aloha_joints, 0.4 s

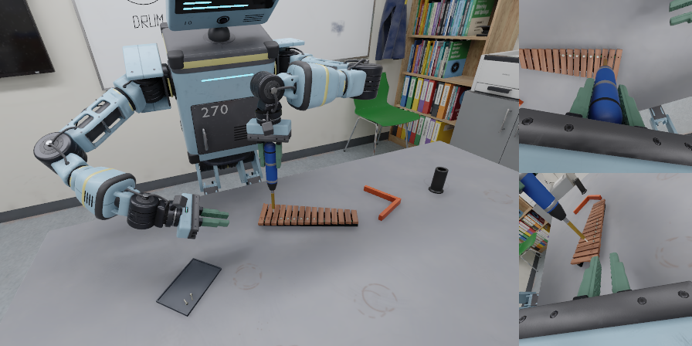R joints 73 55 -80 100 -40 36 -69, 451 -119 111, 6 92 -38, 93 -20 -32, 15. L joints 109 21 -84 110 89 -95 54, 407 42 231, 0 0 -100, -57 -82 0, 34. Torso joints 448. Base. Camera 1058 -186 585, -84 25 -49, 32 95 -7
[1.897, 0.375, -1.472, 1.928, 1.554, -1.662, 0.943, 0.31, 1.274, 0.959, -1.398, 1.751, -0.702, 0.636, -1.207, 0.13, 0.448, 0.000, 0.000, 0.000]

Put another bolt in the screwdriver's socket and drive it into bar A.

[1.874, 0.383, -1.487, 1.931, 1.526, -1.645, 0.937, 0.18, 1.730, 0.843, -1.729, 1.513, -1.054, 0.945, -0.490, 0.11, 0.448, 0.000, 0.000, 0.000]
